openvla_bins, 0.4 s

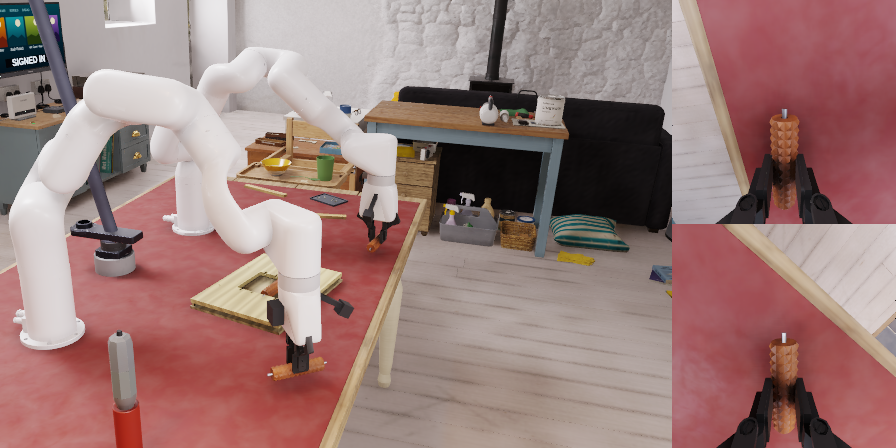R -72 247 1188, -4 93 35, 41 34 -85, 22. L 118 26 1799, -4 94 35, -93 -16 34, 23. Camera 713, 4 -94 -35

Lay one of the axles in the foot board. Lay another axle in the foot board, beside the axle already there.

128 123 126 128 128 128 39 129 123 126 128 128 128 39
